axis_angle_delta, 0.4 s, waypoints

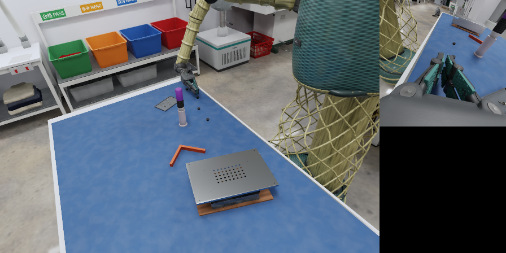R 650 -310 59, -35 88 -33, 93 37 -2, 6. Base. Camera 724 1043 831, -1 -79 -61, -99 8 -9

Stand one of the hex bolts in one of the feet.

position: -0.6 0.1 -0.7; rotation: -0.20 0.49 0.85 0.2; gripper: 0.0
base: 0.0 0.0 0.0
